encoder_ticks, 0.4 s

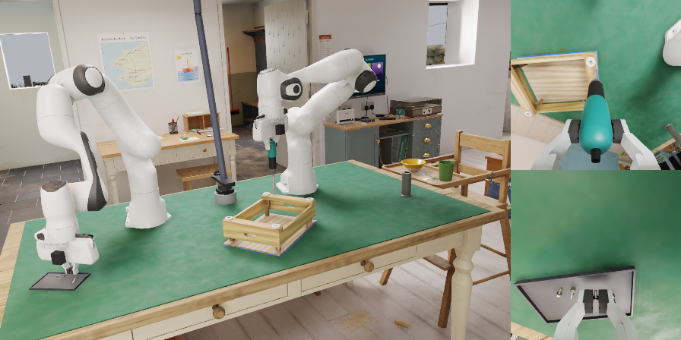R joints -75 27 26 141 -41 18 -151, 401 -659 27, 0 0 -100, 65 76 1, 6. L joints -75 58 128 155 -44 76 -64, 287 111 297, -1 0 -100, -52 85 1, 35. Camera 1746 -580 650, -89 37 -27, 40 91 -6
1197,2361,2347,3656,1586,2251,330,6,1195,2711,3502,3806,1552,2909,1317,35

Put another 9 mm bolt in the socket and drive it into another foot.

1197,2361,2347,3656,1586,2251,330,0,1192,2710,3500,3813,1544,2903,1320,25
